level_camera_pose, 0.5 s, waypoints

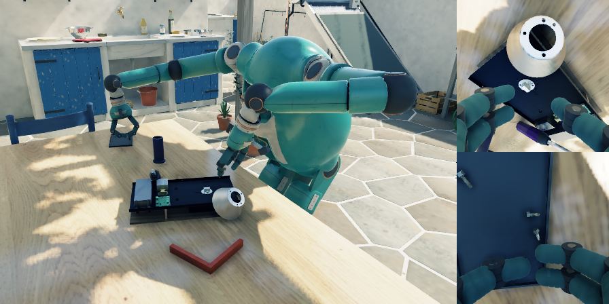R -425 565 1467, 16 99 0, 94 -15 29, 4, tips 0 -11 129, 12 10 130, -12 10 130. L 1 437 914, -32 91 27, -53 6 -85, 36, tips 0 27 145, 12 -26 147, -12 -26 147. Base. Camera 590, 1 39 92, 100 -1 0
R394641617516599500594485529004t500500500i500500500m500500500 L500609478468591527447506415036t500500500i500500500m500500500 B500500500

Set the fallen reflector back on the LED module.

R394642617516599501594484529004i500499500m500499500 L504611475461585536497538407036
